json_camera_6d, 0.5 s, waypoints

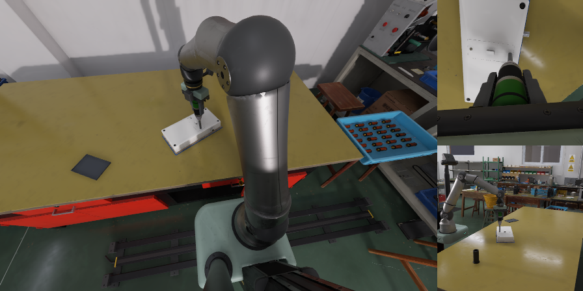R -94 -162 662, 0 56 83, 78 52 -35, 37. Base. Camera 643, 0 -55 -83
{"arm": {"position": [-0.094, -0.162, 0.662], "rotation": [0.631, -0.643, 0.434, 0.776, 0.524, -0.352], "gripper": 0.037}, "base": [0.000, 0.000, 0.000]}

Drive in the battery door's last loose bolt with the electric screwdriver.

{"arm": {"position": [-0.094, -0.160, 0.665], "rotation": [0.632, -0.643, 0.434, 0.775, 0.524, -0.352], "gripper": 0.001}, "base": [0.000, 0.000, 0.000]}
